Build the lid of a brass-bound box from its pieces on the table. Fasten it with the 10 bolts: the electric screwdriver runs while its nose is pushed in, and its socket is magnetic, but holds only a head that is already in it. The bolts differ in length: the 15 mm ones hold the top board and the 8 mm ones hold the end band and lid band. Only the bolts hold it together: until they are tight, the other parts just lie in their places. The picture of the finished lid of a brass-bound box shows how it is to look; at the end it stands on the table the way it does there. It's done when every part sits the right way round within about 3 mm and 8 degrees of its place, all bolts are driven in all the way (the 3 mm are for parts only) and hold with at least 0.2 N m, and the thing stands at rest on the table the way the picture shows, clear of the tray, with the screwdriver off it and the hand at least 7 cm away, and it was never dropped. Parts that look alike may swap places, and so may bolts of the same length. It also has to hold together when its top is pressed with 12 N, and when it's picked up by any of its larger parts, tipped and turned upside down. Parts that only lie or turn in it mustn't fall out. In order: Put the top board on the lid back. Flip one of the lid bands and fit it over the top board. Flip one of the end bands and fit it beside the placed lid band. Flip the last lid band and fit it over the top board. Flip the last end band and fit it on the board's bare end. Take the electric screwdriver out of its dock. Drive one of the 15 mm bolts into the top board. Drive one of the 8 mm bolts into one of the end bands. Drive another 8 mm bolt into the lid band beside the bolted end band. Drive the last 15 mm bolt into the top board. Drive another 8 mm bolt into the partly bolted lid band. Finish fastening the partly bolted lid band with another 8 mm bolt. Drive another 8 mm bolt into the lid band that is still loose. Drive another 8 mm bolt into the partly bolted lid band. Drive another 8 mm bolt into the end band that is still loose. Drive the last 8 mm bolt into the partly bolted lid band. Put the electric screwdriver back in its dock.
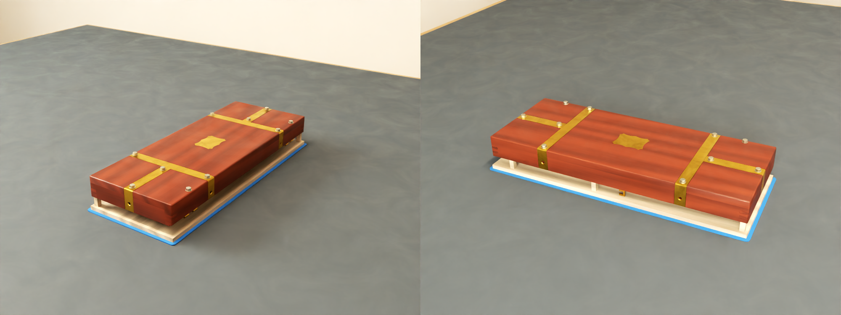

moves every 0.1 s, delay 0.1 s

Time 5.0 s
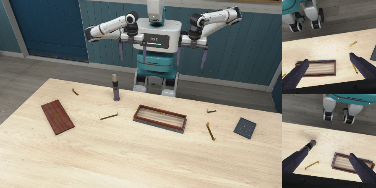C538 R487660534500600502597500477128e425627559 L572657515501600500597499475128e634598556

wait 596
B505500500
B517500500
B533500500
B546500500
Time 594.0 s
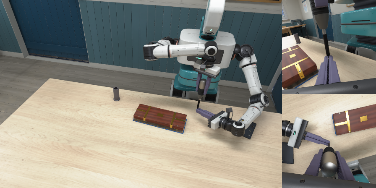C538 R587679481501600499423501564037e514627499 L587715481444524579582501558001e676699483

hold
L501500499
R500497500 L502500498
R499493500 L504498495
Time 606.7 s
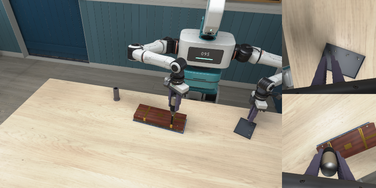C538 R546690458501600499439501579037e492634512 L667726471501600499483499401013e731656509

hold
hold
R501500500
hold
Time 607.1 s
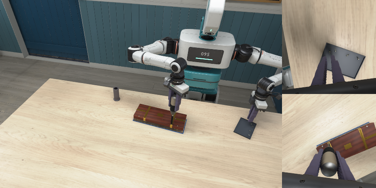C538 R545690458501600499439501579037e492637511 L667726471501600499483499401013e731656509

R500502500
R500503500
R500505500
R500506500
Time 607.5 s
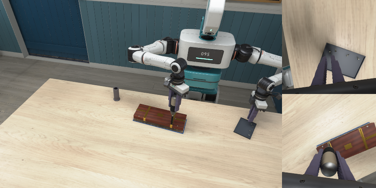C538 R546690458500600499439501579037e492637511 L667726471501600499483499401013e731656509

hold
hold
hold
R500504500
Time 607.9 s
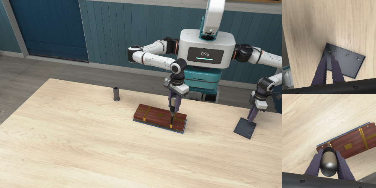C538 R546691458500600499439501579037e492637511 L667726471501600499483499401013e731656509

hold
hold
R500504500
hold
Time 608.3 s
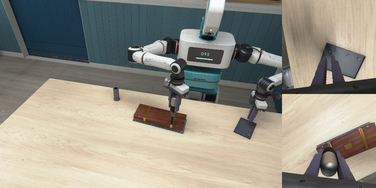C538 R546691458500600499439501579037e492637511 L667726471501600499483499401013e731656509

hold
R500504500
hold
hold
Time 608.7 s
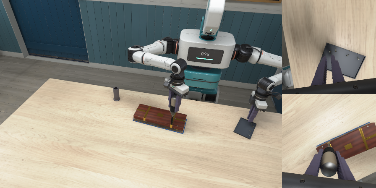C538 R546691458500600499439501579037e492638511 L667726471501600499483499401013e731656509

R500504500
hold
hold
R500504500
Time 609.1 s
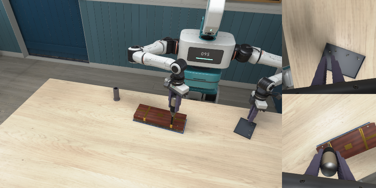C538 R546691458500600499439501579037e492638511 L667726471501600499483499401013e731656509

hold
hold
R500504500
hold
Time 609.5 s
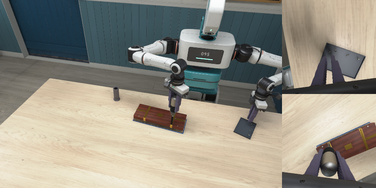C538 R546691458500600499439501579037e492638511 L667726471501600499483499401013e731656509

hold
R500504500
hold
hold
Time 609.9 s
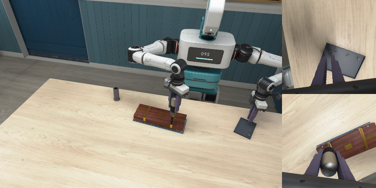C538 R546691458500600499439501579037e492638511 L667726471501600499483499401013e731656509

R500504500
hold
hold
R500504500
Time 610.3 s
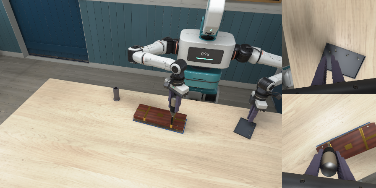C538 R546691458500600499439501579037e492638511 L667726471501600499483499401013e731656509

hold
hold
R500504500
hold
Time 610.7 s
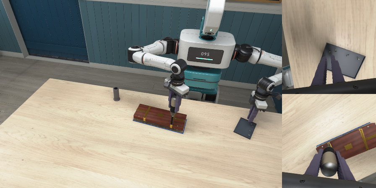C538 R546691458500600499438501579037e492638511 L667726471501600499483499401013e731656509

hold
hold
hold
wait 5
Re501531494
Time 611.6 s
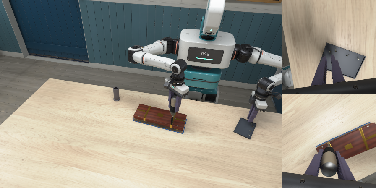C538 R546691458500600499439501579037e492638511 L667726471501600499483499401013e731656509

hold
hold
hold
hold
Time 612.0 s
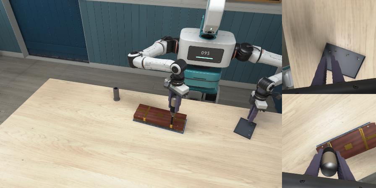C538 R546691458500600499439501579037e493645509 L667726471501600499483499401013e731655509

hold
hold
hold
hold
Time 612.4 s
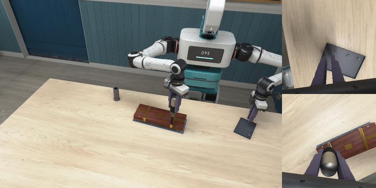C538 R546691458500600499439501579037e493645509 L667726471501600499483499401013e731655509

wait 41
R500503500 L500502499500500500503
R500502500 L500504499
R500498500 L501507498500500500496
R500493500 L501510497
R500487500 L501512498
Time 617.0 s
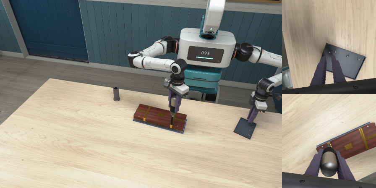C538 R546691458500600499439501579037e493645509 L667727471501600499483499401016e731655509

R500479500 L502512499500501500500
R500477501 L501510500
R500478500 L500507499
R500481500 L500504500
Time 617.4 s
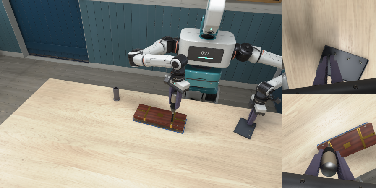C538 R546684458501600499439501579037e494641509 L668732470501600499482499402009e731656508

R500486500 L500502500
R500492500 L500502501500500500491
hold
hold
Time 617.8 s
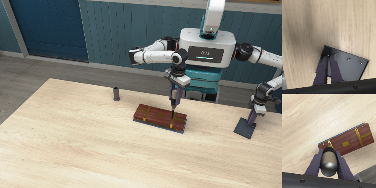C538 R545678458501600499439501579037e495638508 L668733470500600499482499402009e731657508

hold
hold
hold
hold
hold
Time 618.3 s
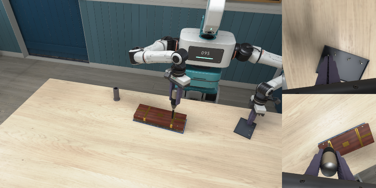C538 R546678458501600499439501579037e495638508 L667733470500600499482499402001e731657508

hold
hold
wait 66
R502498500 L500501500
R504496498e504494498 L500499500
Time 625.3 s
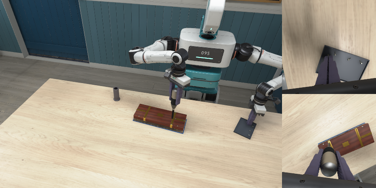C538 R545678458501600499439501579037e495638508 L667733470500600499482499402001e731657508

R510493496500498500500e508488496 L499495499
R517490493500497500500e514483493 L497490498499501500500
R526488490500495500500e521477490 L493487494496504501500
R534489486500493500500e529471488 L487486489494508501500
